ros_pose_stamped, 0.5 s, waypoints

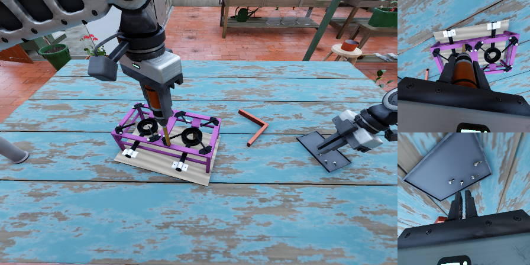R 413 -404 42, 1 37 -93, -100 2 0, 7. L 383 84 239, 0 0 -100, 61 79 0, 34. Base. Head 0 50. Camera 117 0 474, 64 0 -76, 0 -100 0
right_pose: {position: {x: 0.4127, y: -0.4040, z: 0.0416}, orientation: {x: -0.687, y: 0.702, z: 0.133, w: 0.135}}
right_gripper: {position: 0.0074}
left_pose: {position: {x: 0.3829, y: 0.0841, z: 0.2394}, orientation: {x: 0.324, y: 0.946, z: -0.001, w: 0.003}}
left_gripper: {position: 0.0342}
base: {forward: 0.0000, left: 0.0000, turn_left: 0.000}
head: {pan: -0.001, tilt: 0.871}

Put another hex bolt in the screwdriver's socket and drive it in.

right_pose: {position: {x: 0.4132, y: -0.4039, z: 0.0413}, orientation: {x: -0.687, y: 0.702, z: 0.133, w: 0.135}}
right_gripper: {position: 0.0087}
left_pose: {position: {x: 0.3830, y: 0.0838, z: 0.2352}, orientation: {x: 0.324, y: 0.946, z: 0.000, w: 0.000}}
left_gripper: {position: 0.0243}
base: {forward: -0.0001, left: 0.0000, turn_left: 0.000}
